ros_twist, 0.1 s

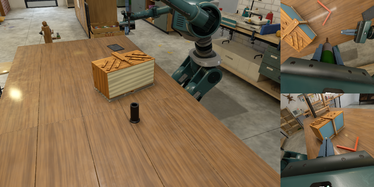R 443 -118 974, 9 96 -27, 99 -12 -9, 2. L 433 -22 1145, 0 0 -100, -34 -94 0, 31. Base. Camera 505 1301 1373, -9 -84 -53, -99 11 0

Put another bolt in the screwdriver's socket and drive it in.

right_twist: {linear: {x: -0.031, y: 0.121, z: 0.066}, angular: {x: 0.31, y: -0.29, z: 0.04}}
right_gripper: {position: 0.000}
left_twist: {linear: {x: -0.004, y: -0.100, z: 0.019}, angular: {x: 0.00, y: 0.00, z: 0.00}}
left_gripper: {position: 0.001}
cmd_vel: {linear: {x: 0.000, y: 0.000}, angular: {z: 0.00}}
